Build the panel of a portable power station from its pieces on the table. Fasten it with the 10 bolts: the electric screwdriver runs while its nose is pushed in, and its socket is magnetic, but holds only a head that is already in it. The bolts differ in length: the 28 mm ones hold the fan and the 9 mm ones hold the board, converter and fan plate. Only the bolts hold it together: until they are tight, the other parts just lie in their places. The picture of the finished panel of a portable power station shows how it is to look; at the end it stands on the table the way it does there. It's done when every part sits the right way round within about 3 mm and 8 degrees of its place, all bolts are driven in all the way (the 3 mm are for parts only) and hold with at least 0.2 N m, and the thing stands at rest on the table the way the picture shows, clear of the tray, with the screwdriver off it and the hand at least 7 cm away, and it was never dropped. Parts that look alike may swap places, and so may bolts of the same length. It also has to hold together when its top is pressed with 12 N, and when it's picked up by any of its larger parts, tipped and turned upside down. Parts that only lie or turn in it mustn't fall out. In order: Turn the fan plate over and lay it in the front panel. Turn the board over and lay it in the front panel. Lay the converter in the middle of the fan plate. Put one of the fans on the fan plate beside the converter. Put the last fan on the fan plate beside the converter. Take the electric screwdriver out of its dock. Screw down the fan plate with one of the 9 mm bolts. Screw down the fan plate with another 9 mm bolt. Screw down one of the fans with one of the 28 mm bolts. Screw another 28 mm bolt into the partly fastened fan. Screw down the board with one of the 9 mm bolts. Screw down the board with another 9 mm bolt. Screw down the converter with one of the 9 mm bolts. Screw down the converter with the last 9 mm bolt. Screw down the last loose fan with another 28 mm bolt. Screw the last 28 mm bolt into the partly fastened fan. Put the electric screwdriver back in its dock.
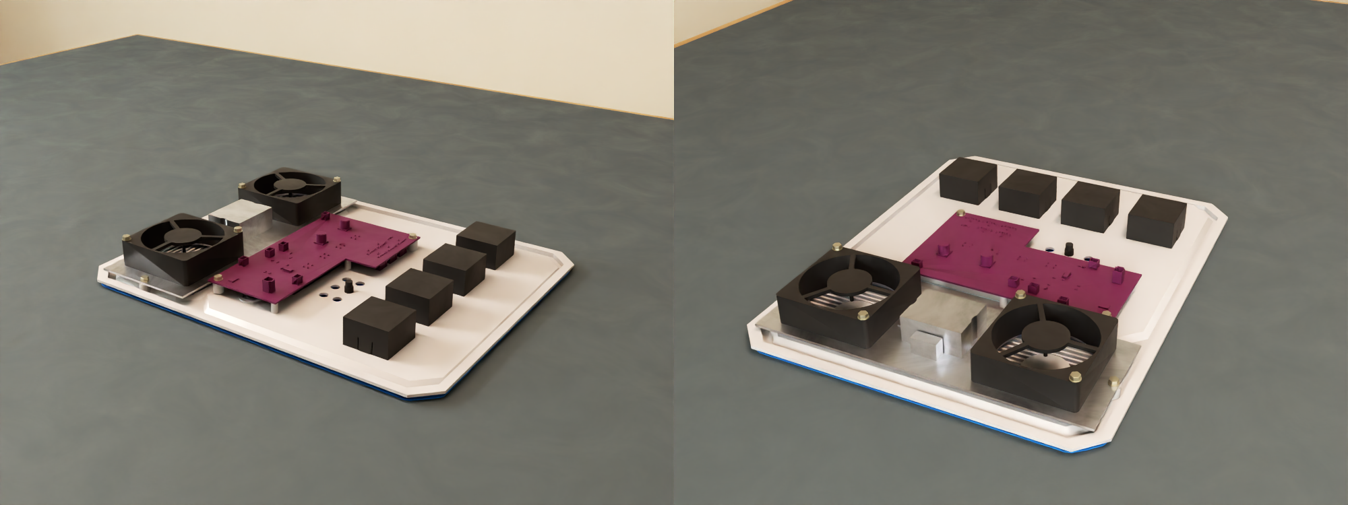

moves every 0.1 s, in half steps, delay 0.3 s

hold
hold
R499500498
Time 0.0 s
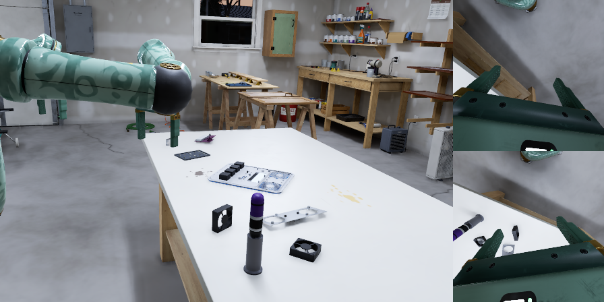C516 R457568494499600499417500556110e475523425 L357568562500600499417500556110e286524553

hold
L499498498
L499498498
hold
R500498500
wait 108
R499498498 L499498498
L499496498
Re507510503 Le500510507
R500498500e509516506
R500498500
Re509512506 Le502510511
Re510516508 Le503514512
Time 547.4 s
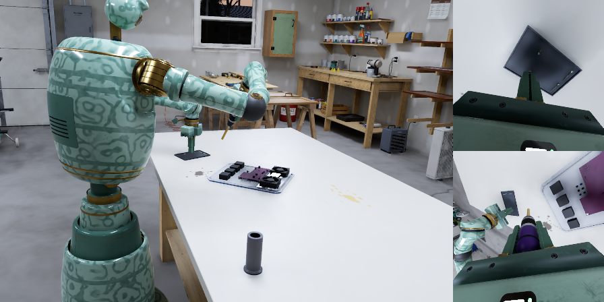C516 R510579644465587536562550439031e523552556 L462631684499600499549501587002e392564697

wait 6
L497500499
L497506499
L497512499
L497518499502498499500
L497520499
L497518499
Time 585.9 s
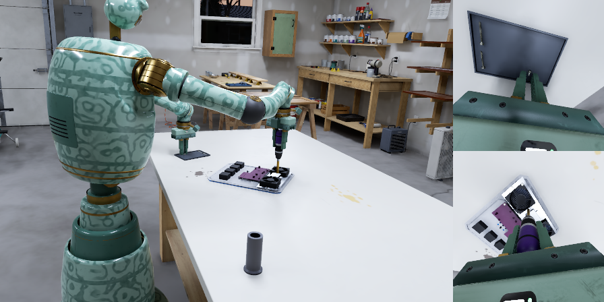C516 R557603620502600501571500430031e522555556 L451637694501600500423501437012e384558703

hold
hold
hold
hold
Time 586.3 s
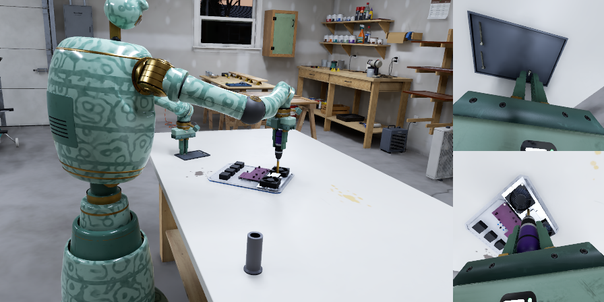C516 R557603620502600501571500430031e522555556 L451637694501600500423501437012e384558703

hold
hold
R498508501
hold
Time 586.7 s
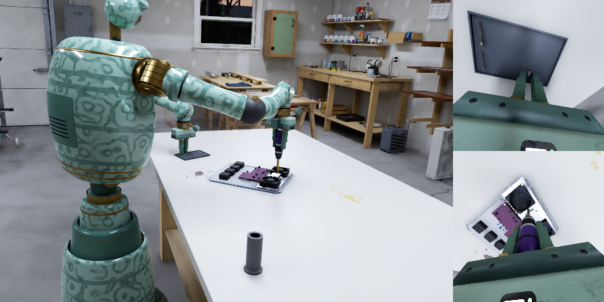C516 R557603620502600501571500430031e522555556 L451637694501600500423501437012e384558703

hold
hold
hold
R500508500
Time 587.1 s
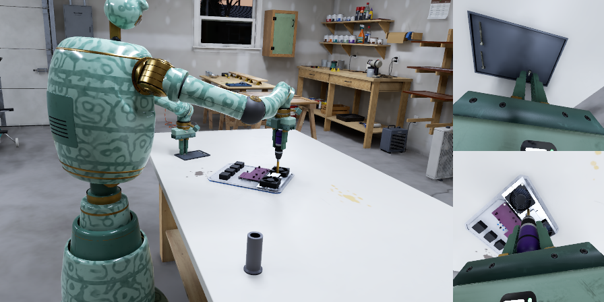C516 R557604620502600501571500430031e522555556 L451637694501600500423501437012e384558703

hold
hold
R498508501
hold
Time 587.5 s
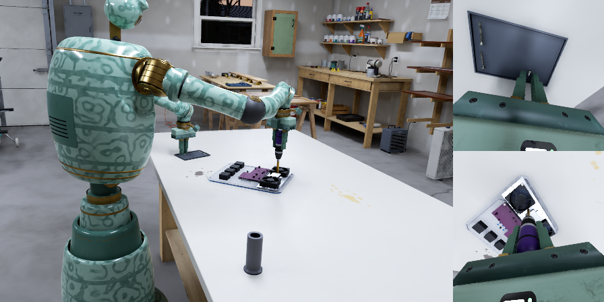C516 R557604620501600501571500430031e522555556 L451637694501600500423501437012e384558703

Re496514501
hold
hold
hold
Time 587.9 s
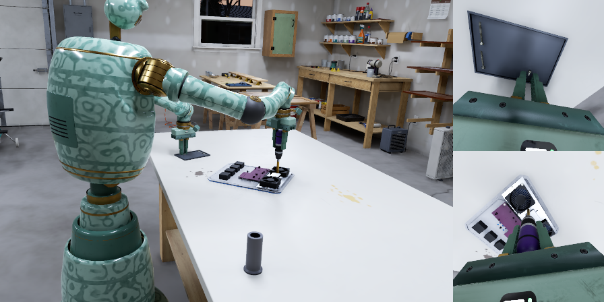C516 R557604620502600501571500430031e522555556 L451637694501600500423501437012e384558703

hold
hold
hold
hold
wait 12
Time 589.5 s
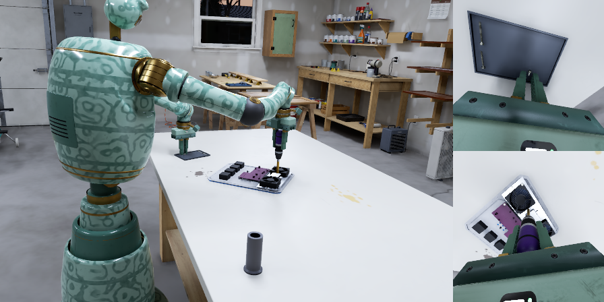C516 R557604620502600501571500430031e522556556 L451637694501600500423501437012e384558703

hold
hold
L500502500
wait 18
L500502500498500501488
R498506501
R498500501
R498490501
R498478501
R498462501
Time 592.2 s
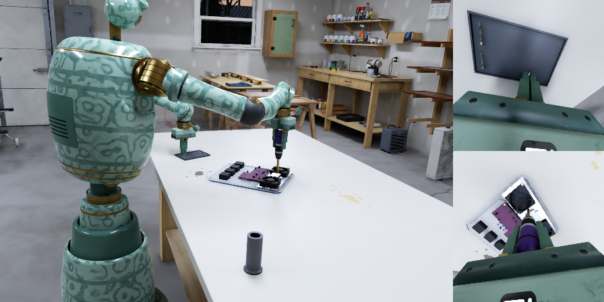C516 R557603620502600501571500430031e522556556 L451637694500600499423500437002e384558703

R493452505503500501500 L500498500
R482452510504500502500 L500492500
R466456518509500506500 L502482496
R446464527514500510500 L507470493495500496500
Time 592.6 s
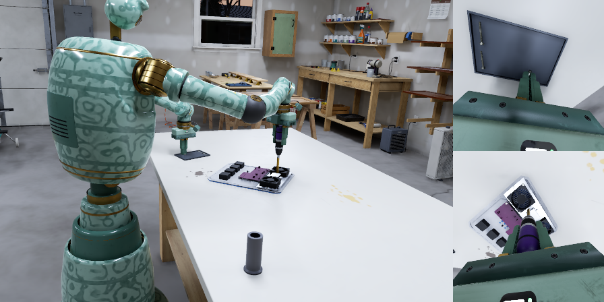C516 R557599620502600502571500430031e522554556 L451637694500600499423500437002e384558703

R430470536518500512500 L521464481489500491500
R420474543520500515500 L542462466480500485500
R418474544520500518500 L559464452472500480500
R417474542519500521500 L570466443467500477500
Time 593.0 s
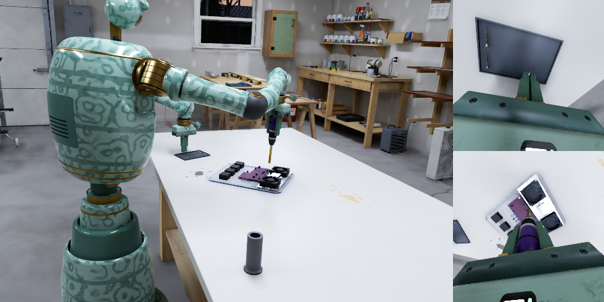C516 R548590625497599510571509430031e523551555 L453633693502600497423500437002e384556704

R417476542519500521500 L574470438465498473500
R417476542517500522500 L576472438465496470500
R417476542516500523500 L579476441467494469500
R422480539514498520500 L581478442467492469500
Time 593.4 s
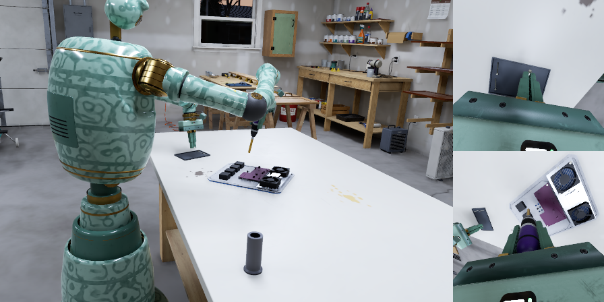C516 R533585633486596522569526433031e523552554 L464626684514597479422498437002e386557703

R433490534511498517500 L577482442469490468500
R452502526506500513500 L567486449472488470500
R469512519503500508500 L552488459480488477500
R480520514 L535492474487492485500
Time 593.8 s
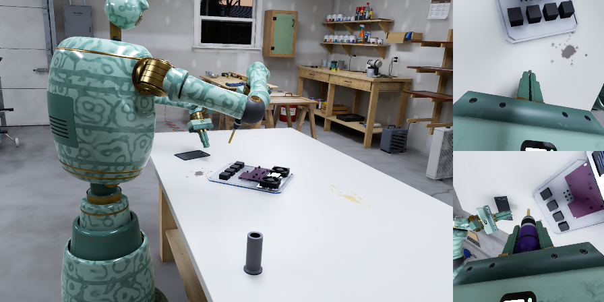C516 R514581643470589534564545437031e522554556 L483620669537581455425498434002e391564697

R487520509 L519496485493496490500
R491512504
R494506502 L501500497
L499498498
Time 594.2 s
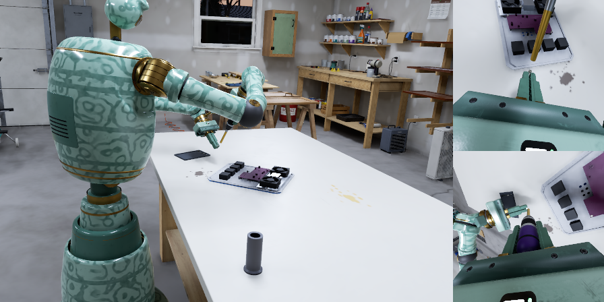C516 R508584647466587536561549438031e521558559 L493618662551569448429499430002e393571692

hold
hold
L498500501
hold
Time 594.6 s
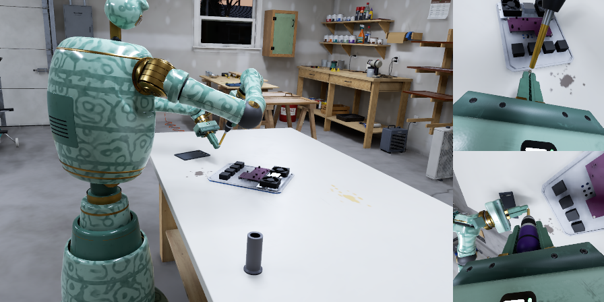C516 R507586648466587536561549438031e520559560 L494618662552567448430500429002e393571691

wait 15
R497498499
R498500501
R497500502
R497500502
R497500502
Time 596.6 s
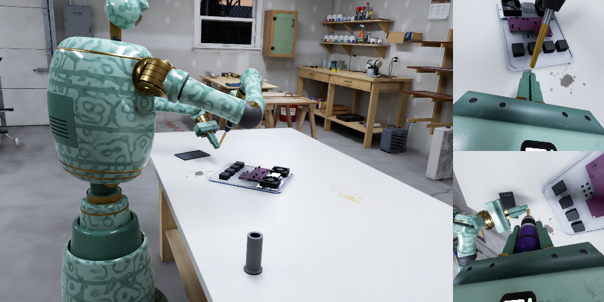C516 R507586648466587536561549438031e520560560 L494618662552567448430500429002e393571691

R497502502
R497504502
R497506502
R497506502
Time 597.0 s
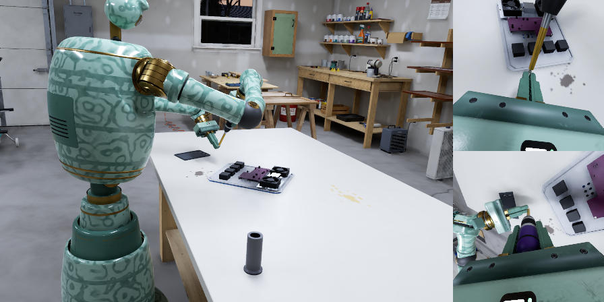C516 R506587648466587536561549438031e520560560 L494618662552567448430500429002e393571691

R494508502
R494510502
R495510503
R495508503
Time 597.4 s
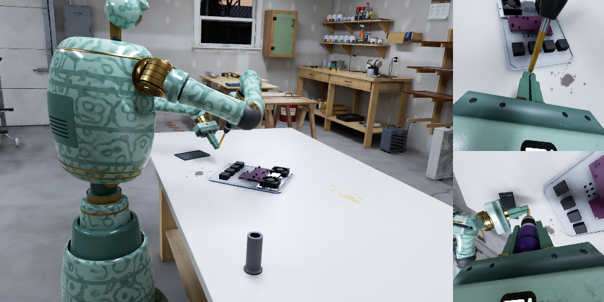C516 R506588649466587536561549438031e520561561 L493618662552568448430500429002e393571691

R494508502500500500500
hold
hold
R497500499
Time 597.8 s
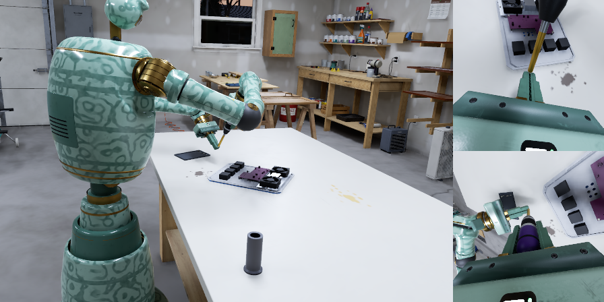C516 R506589650466587536561550439031e520562561 L493619662552568448430500429001e393571691

R499498498
R499496498
R499498498
hold
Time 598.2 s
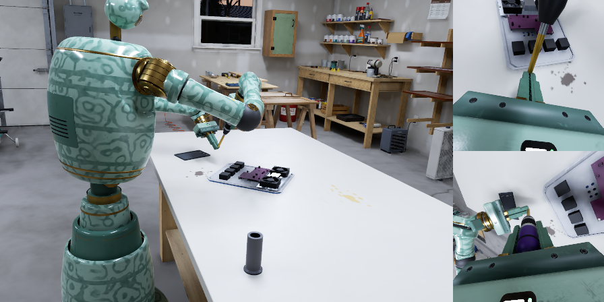C516 R505589649466587536561550439031e520562561 L493619662552568448430500429002e393571691

R497500499
hold
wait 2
Re505490497
hold
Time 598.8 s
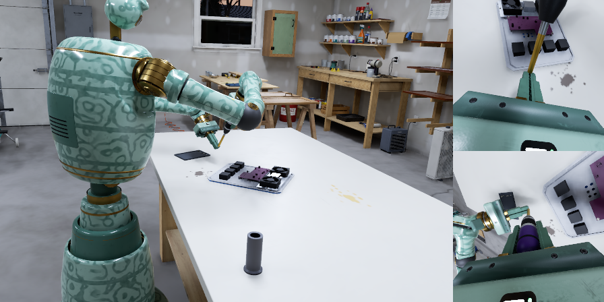C516 R506588649466587536561550439031e520561561 L493618662552568448430500429002e393571691

hold
hold
hold
hold
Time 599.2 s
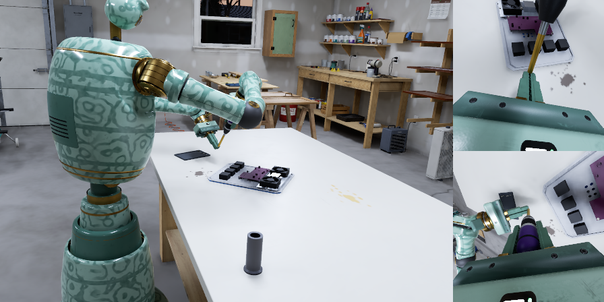C516 R506588649466587536561550439031e520560560 L493618662552568448430500429002e393571691

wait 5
L501496497499500498514
L501496497499500498511
hold
hold
hold
hold
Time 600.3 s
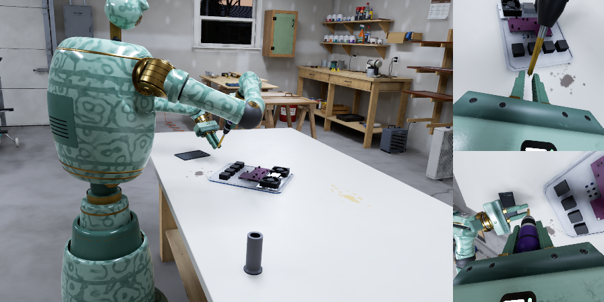C516 R505589649466587536561550439031e520560560 L494618662552567448429500429012e393571691

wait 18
R501496497
R501492497 L497496499
R505486494 L494494502
R509482489499500498500 L492490506
R522482475495500493500 L490486510
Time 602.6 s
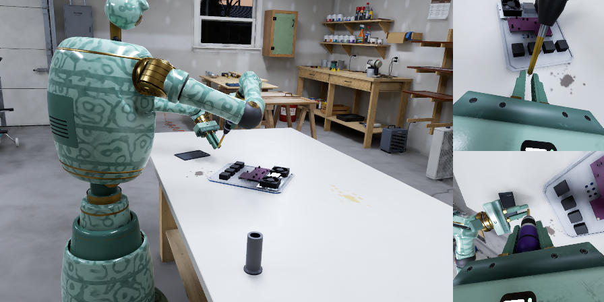C516 R506589649466587536561550439031e520560560 L494618662552567448430500429013e393572691

R538486460492500488500 L487484513501500502500
R555490446490500485500 L483486521503502508500
R566494438488498482500 L480492528506506513500
R574500435484498480500 L477500537511506519500
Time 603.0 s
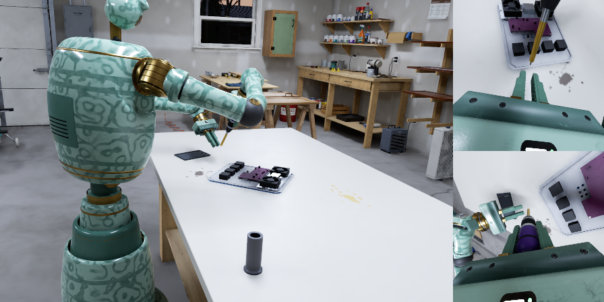C516 R509586645469589534563546437031e521557559 L492616663552567448430500429013e392571693

R575504436482500481500 L474508544518508526500
R574506435482500481500 L473514552523508530500
R576510431482500481500 L472520558528506534500
R575512429481500484500 L470524559530504533500
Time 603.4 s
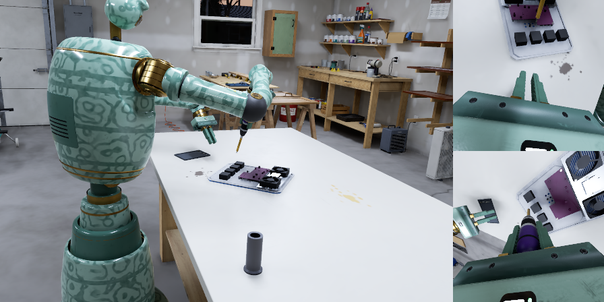C516 R524585632481595524569530434031e523552551 L487615671542576451427496431013e392566696

R577516428483500485500 L470526559533502531500
R571520437483502485500 L471530556535500527500
R555524450485502489500 L474534554536498524500
R537528465488500493500 L477534547532496519500
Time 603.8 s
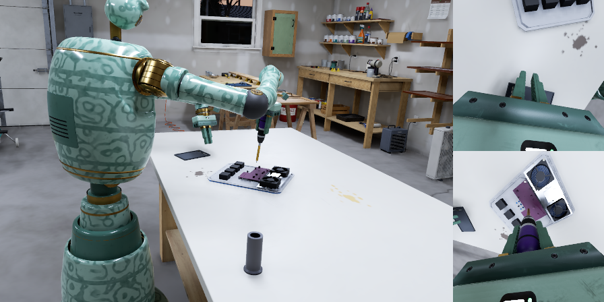C516 R538588619492599513571514431031e523548545 L482619681523590464426493433013e398558695

R520530479 L481530540527496515500
R507526493499500498500 L486522529522496511500
R501518497 L491514518515498507500
R498508501 L497506509508498504500
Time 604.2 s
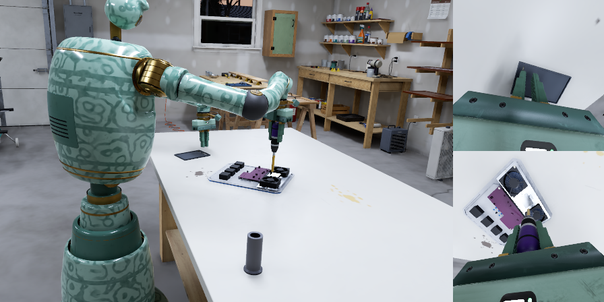C516 R551593608500600502571501430031e523548542 L477626693506599488428496431013e403555693

hold
L498498501502500499500
L499498498
hold
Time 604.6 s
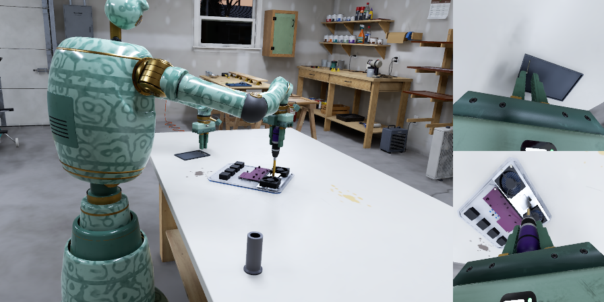C516 R552598607500600501571500430031e522550542 L475630698500600499430500429013e406555691

hold
hold
hold
hold
hold
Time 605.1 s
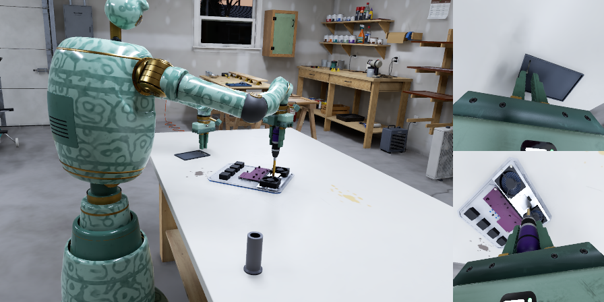C516 R552598607500600501571501430031e522550542 L475630698501600500430501429013e405555691

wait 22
R499498498 L498502501
L498506501
R499500498 L500512500
R499502498 L501514502500502500500
R499504498 L501514502
R500504500 L501512502
L500510500
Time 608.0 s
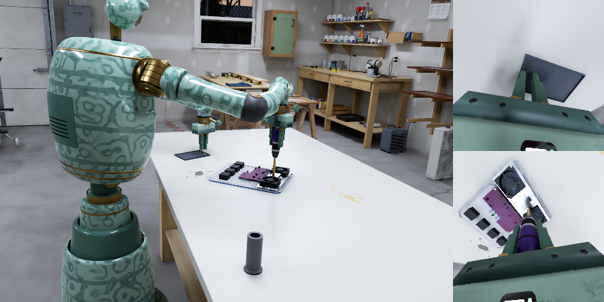C516 R552598607500600501571501430031e522551542 L475631698501600500430501429013e406556690

R498500501 L498508501
R498502501 L497508499
R500504500 L499506498
L500504500
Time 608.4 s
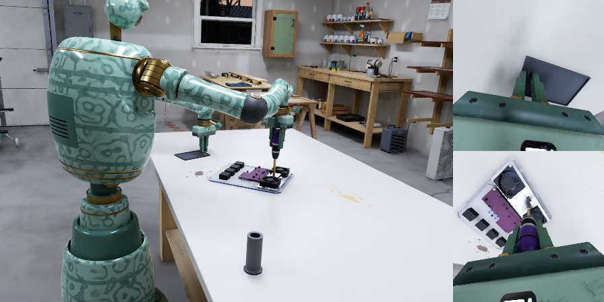C516 R552600607500600501571500430031e522551542 L475634699501600500429500430013e407558688

R499500498 L500502500
hold
hold
hold
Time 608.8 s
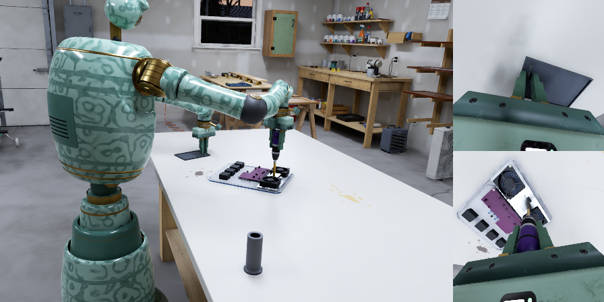C516 R552601607500600501571501430031e522552542 L475636699501600500429500430012e407559688

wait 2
R498500501
R498504501
R500508500
R500508500
R499508498
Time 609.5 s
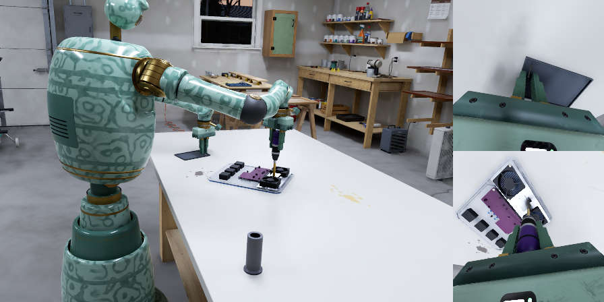C516 R552601607500600501571501430031e522552542 L475636699501600500429501430012e407559688

R497508499
hold
hold
R500506500
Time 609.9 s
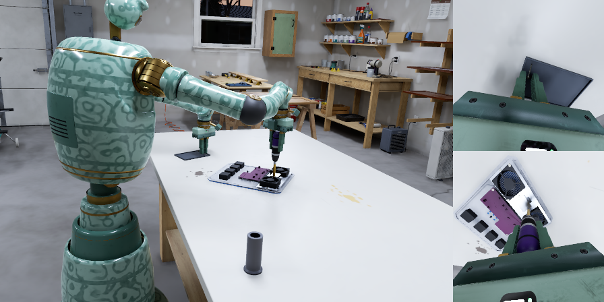C516 R552602607500600501571501430031e522552542 L475636699501600500429501430012e407559688

hold
hold
R497506499
R497508499
